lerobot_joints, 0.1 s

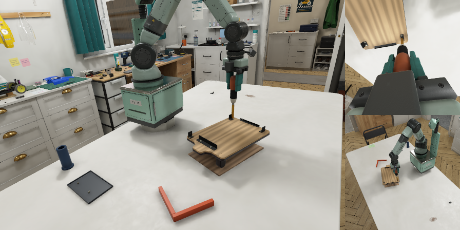R joints -37 27 -26 118 19 39 106, 397 80 235, 0 0 -100, -95 31 0, 34. Camera 717 -763 517, -57 71 -41, 80 59 -8
{"j1.pos": -36.9, "j2.pos": 27.3, "j3.pos": -26.4, "j4.pos": 118.1, "j5.pos": 19.2, "j6.pos": 38.7, "j7.pos": 106.3, "grip.pos": 36}

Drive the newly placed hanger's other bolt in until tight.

{"j1.pos": -37.2, "j2.pos": 26.9, "j3.pos": -26.6, "j4.pos": 118.1, "j5.pos": 18.9, "j6.pos": 39.0, "j7.pos": 106.5, "grip.pos": 26}
